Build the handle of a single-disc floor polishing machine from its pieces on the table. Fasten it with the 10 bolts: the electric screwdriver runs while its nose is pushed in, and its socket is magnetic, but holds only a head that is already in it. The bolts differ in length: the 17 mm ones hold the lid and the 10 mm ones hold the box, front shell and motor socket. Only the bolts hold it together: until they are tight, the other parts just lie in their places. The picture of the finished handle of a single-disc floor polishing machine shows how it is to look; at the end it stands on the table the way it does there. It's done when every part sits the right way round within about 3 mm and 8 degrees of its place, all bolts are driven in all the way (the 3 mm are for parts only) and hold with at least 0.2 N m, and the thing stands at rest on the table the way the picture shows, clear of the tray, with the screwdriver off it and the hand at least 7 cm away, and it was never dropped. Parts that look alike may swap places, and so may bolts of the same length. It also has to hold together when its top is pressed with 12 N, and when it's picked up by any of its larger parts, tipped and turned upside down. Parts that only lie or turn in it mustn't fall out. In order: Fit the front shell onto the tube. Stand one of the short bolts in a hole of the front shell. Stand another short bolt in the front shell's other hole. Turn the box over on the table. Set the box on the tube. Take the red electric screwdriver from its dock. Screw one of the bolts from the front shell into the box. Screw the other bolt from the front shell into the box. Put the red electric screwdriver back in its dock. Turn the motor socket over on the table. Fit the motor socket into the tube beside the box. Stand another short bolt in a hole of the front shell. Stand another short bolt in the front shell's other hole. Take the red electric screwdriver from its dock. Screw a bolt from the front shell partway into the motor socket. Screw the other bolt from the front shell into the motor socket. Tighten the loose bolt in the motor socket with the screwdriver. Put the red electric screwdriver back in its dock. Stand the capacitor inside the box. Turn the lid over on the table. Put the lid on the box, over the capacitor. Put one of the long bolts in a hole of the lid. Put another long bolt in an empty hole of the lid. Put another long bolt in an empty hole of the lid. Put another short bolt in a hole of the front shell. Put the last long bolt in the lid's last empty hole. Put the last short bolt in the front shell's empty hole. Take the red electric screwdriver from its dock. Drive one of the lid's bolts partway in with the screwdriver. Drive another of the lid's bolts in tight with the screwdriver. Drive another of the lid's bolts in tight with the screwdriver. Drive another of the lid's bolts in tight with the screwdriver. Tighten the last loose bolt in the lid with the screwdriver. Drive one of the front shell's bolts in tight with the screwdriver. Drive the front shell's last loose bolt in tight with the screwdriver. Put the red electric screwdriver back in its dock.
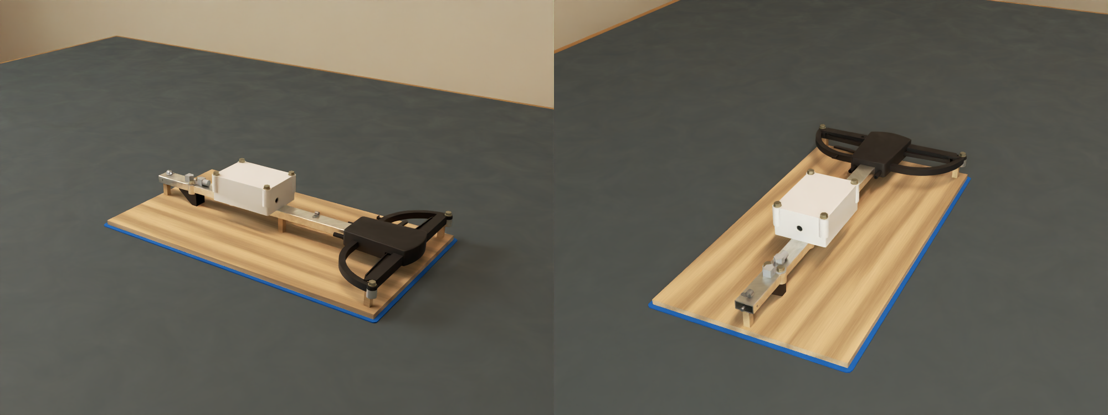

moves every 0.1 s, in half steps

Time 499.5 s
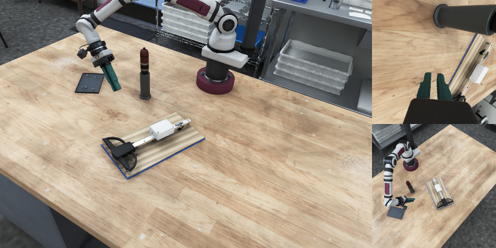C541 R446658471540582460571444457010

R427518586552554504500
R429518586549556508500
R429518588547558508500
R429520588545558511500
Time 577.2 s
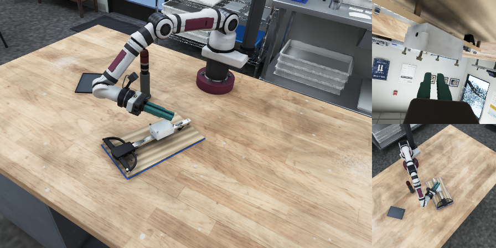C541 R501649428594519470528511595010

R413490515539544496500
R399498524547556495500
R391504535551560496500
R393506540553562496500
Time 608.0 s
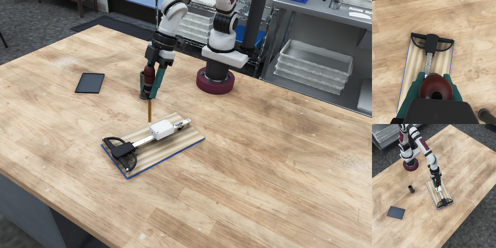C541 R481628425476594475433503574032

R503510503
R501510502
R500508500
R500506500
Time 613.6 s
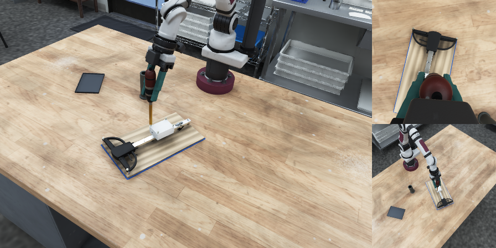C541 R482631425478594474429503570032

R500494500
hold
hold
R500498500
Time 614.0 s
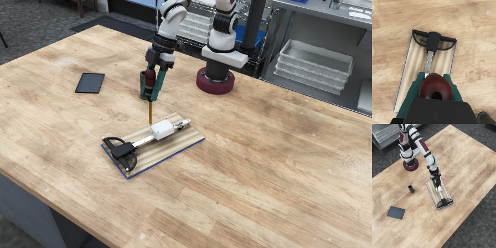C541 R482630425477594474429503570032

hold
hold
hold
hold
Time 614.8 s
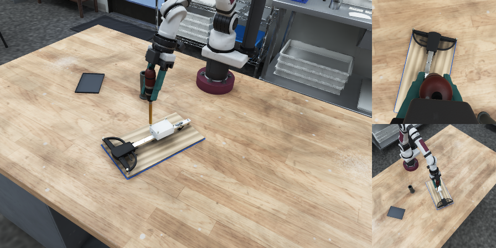C541 R482630425477594474429503570032

hold
hold
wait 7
R500496500
R500494500
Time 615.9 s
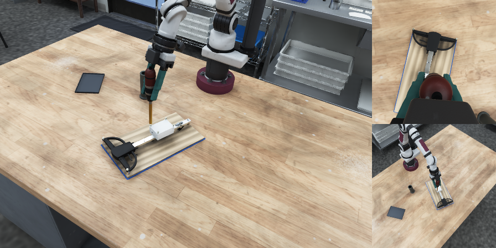C541 R482630425477594474429503570032

R502492499
R504486499500498500500
R508480499500496500500
R525478500500486500500
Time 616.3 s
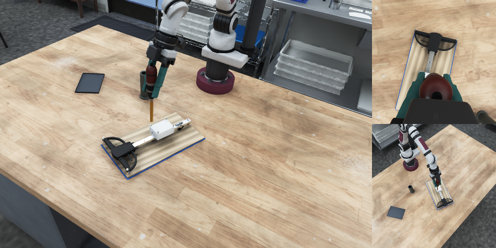C541 R483627425478594473427503569032

R546480500500476500500
R563482501500468500500
R570486501501464497500
R561498501501468497500
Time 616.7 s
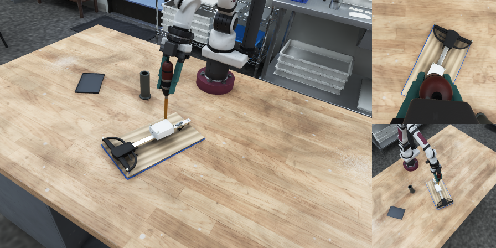C541 R495624425485594469414502550032

R548508499499474498500
R527514500500484500500
R511516501
hold
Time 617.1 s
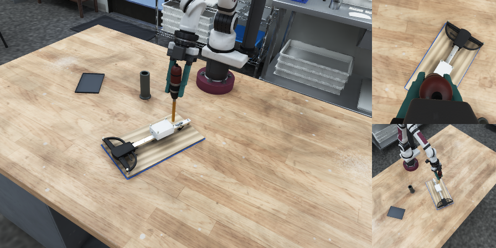C541 R500627425488594468409502542032

R500502500
hold
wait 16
R501502502
R503506503
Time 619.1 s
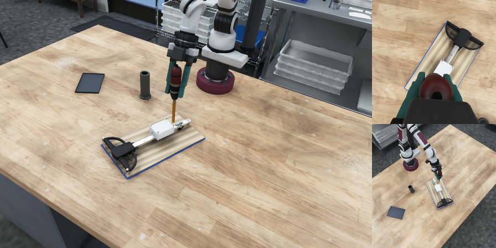C541 R500628425488594468409503542032

R503508503
R501508504
R501508502
R501508502
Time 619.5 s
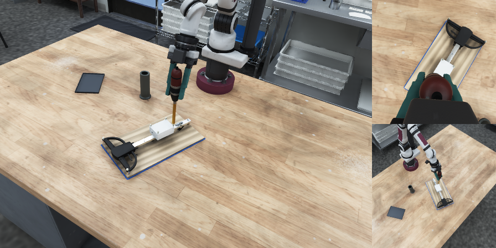C541 R501630425488594468409503542032

R501506502
R501504502
R500504500
R500504500
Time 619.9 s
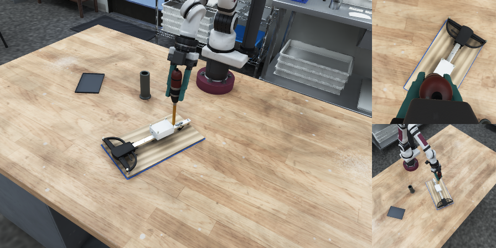C541 R501631426488594468409503542032

hold
hold
R500502500
R500504500
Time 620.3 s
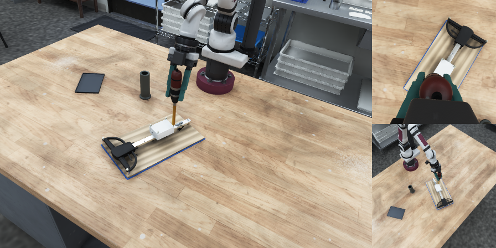C541 R501631426488594467409503542032

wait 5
R500502500
hold
hold
R502502499
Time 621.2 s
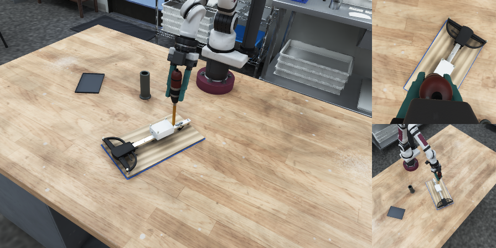C541 R501631425488594468409503542032

R503502501
R501502504
hold
R499500504
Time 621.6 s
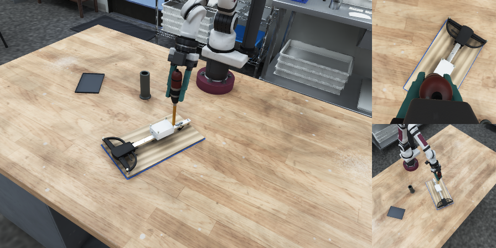C541 R501632426487594467409503542032

hold
R499498503
R496498501
hold
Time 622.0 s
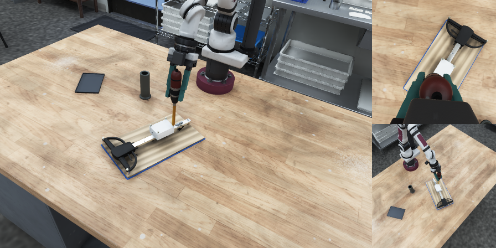C541 R500632426488594467409503542032

R498498501
R497498499
hold
R499498498
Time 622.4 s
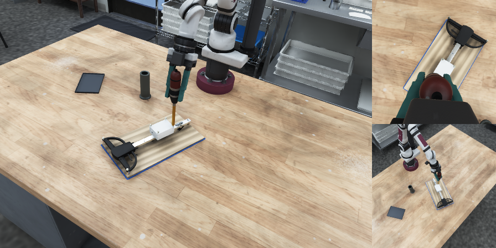C541 R500632426488594467409503542032

hold
R502498499
R503498501
hold
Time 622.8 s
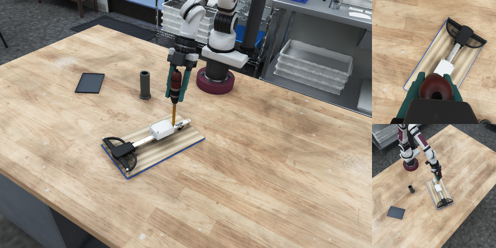C541 R500632426488594468409503542032

hold
hold
hold
hold
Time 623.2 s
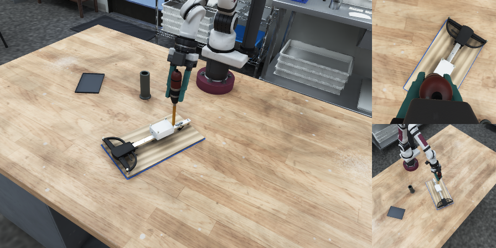C541 R500632426488594468409503542032

hold
hold
hold
hold
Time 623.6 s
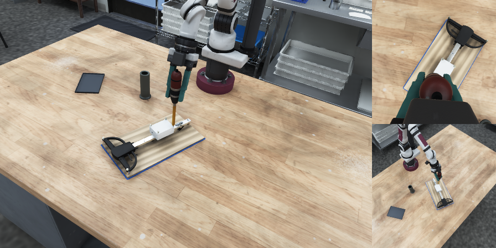C541 R500632426488594468409503542032

hold
hold
hold
R500500500
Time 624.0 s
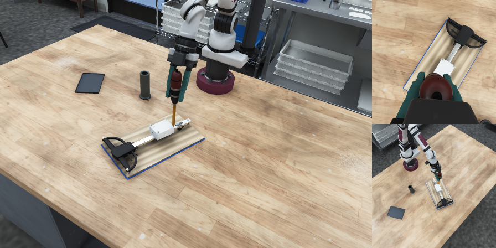C541 R500632426488594468409503542032

R500502500
R500504500
R500508500
R500510500
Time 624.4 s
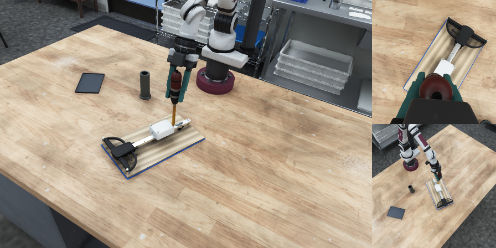C541 R500632425488594468409503542032

R501508502
hold
R501504502
hold
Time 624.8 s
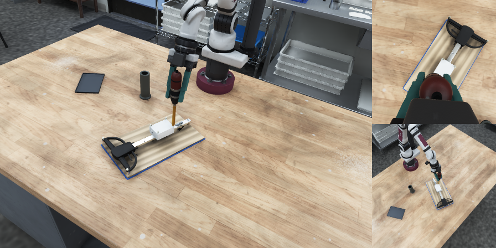C541 R500632426488594467409503542032

hold
R498506501
hold
hold
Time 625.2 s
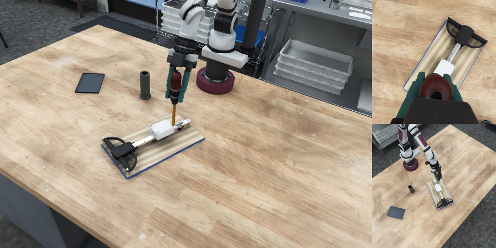C541 R500632426488594467409503542032

R500506500
hold
R501506502
R501506502
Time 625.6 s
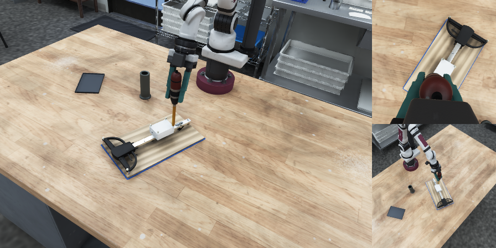C541 R500632426488594467409503542032

hold
R500506500
hold
hold
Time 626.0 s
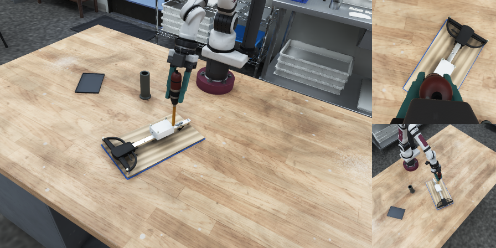C541 R500633425488594468409503542032

hold
hold
hold
R498506501
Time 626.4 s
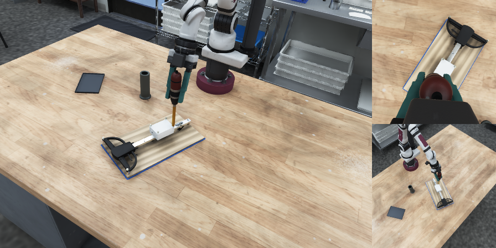C541 R500633426488594468409503542032

R498508501
hold
hold
hold
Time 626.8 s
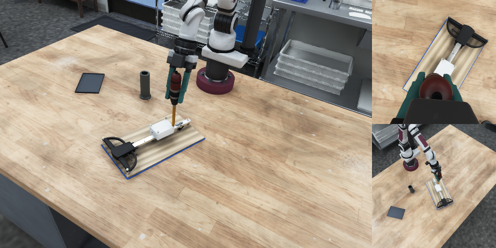C541 R500633425488594468409503542032

hold
hold
R500506500
hold
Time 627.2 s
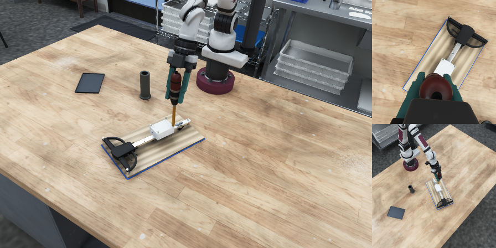C541 R500633425488594468409503542032

R501506502
hold
hold
hold
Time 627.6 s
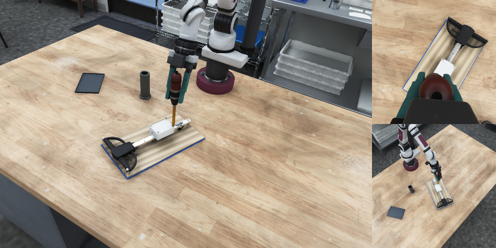C541 R500633426488594467409503542032

hold
hold
hold
hold
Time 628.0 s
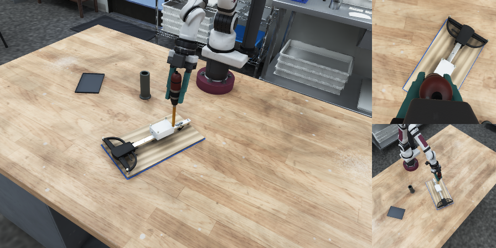C541 R500633426488594467409503542032

R500506500
hold
R500506500
hold
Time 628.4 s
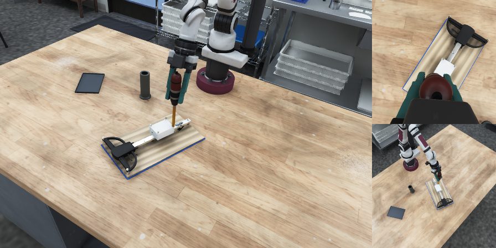C541 R500633426488594468409503542032

hold
R501506502
R500506500
R500506500
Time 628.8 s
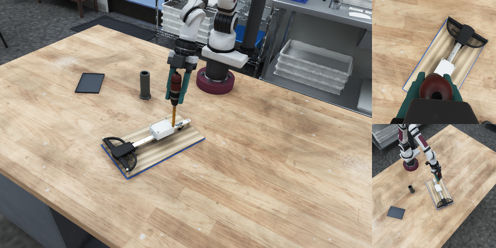C541 R500634425488594468409503542032

hold
hold
R500506500
hold
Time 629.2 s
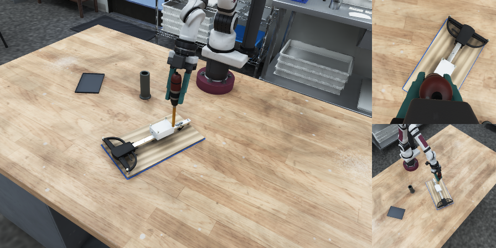C541 R500634425488594468409503542032

R501506502
hold
hold
hold
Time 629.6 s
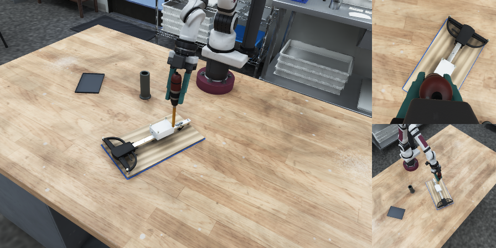C541 R500634426488594467409503542032

hold
hold
hold
hold
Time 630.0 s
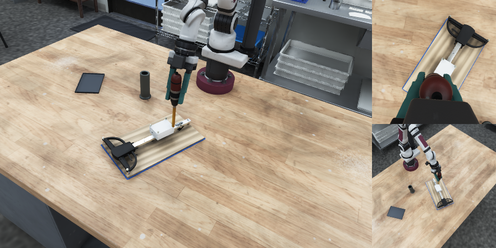C541 R500634426488594467409503542032

R500504500
R500502500502498499500
R500500500500494500500
R501500502500492500500
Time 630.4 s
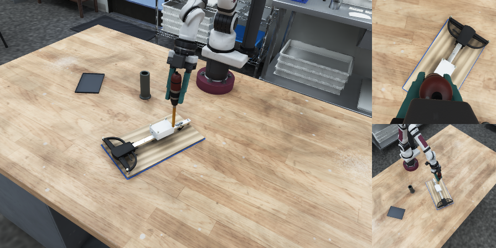C541 R500633426489594467408503540032

R501498502500494500500
R501498502
hold
R500496500
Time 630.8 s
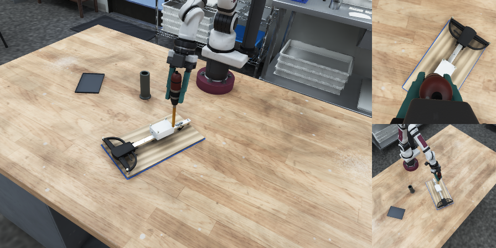C541 R500633426489594466408503538032

R500494500
R498492501
R499492503
R500494500
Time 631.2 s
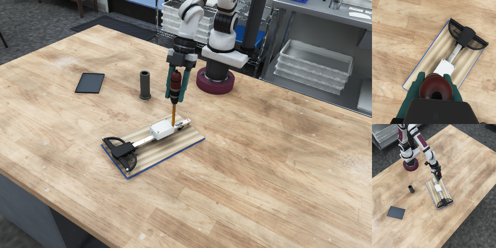C541 R500632426489594467408503538032

R500494500
R500494500
R500494500
hold
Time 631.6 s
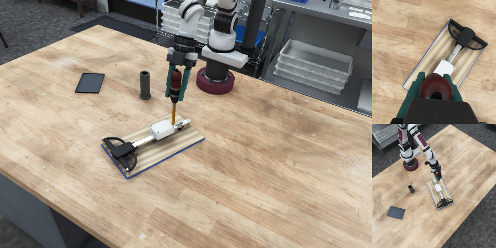C541 R500631426489594467408503538032

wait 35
R502496499
R502494499
R500490500
R499484503
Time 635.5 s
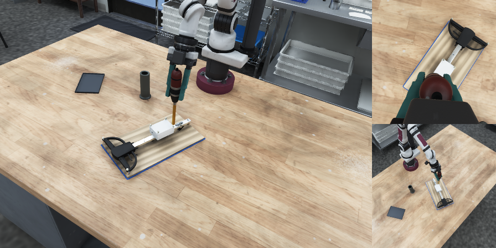C541 R500630426489594467408503538032

R495478504500502500500
R482474516500510500500
R470476531500520500500
R468484538500524500500
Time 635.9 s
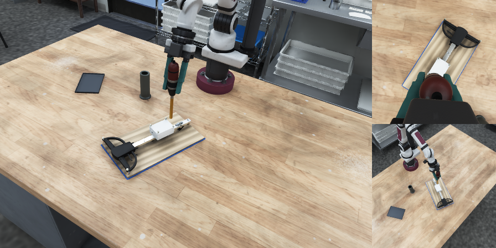C541 R497626429487594467410503544032

R471494534500522500500
R482504523502514499500
R492512509
R499510503501502502500
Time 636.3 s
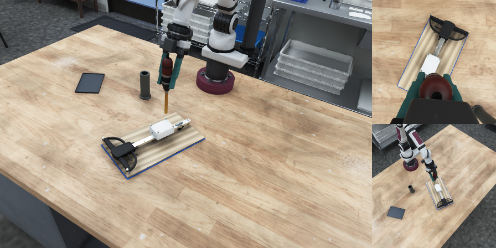C541 R493626434484594470416503554032

hold
hold
hold
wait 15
R500502500
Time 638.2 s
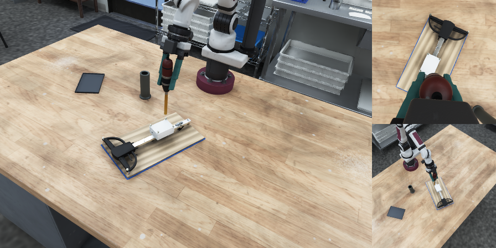C541 R493627434483594469416503554032

R503506501
R503508503
R503510503
R502510499
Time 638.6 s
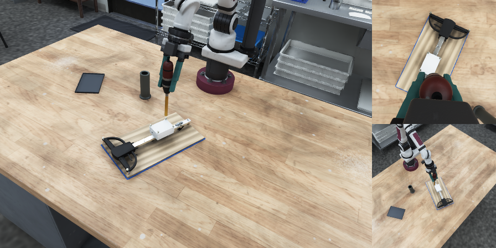C541 R494629434483594469416503554032

R502508499
R500508500
R500506500
R500504500
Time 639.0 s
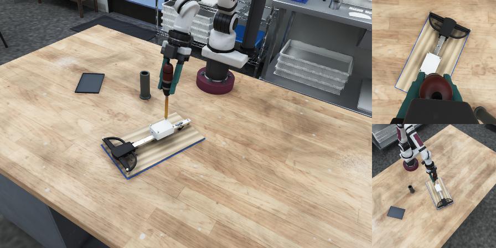C541 R494631434483594469416503554032

R501504502
hold
R500502500
hold
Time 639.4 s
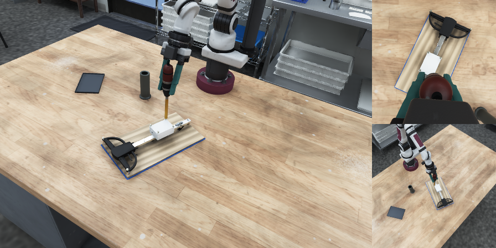C541 R494632434483594469416503554032

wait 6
R500500500
hold
hold
hold
R500502500
hold
R502506499
